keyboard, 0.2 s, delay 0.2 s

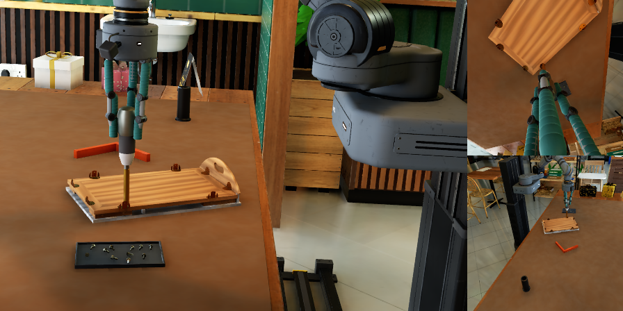R -180 350 1345, -1 100 -1, 90 2 43, 37. Base. Camera 528, 2 28 96, 100 -6 0

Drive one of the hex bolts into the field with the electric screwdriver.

> x17
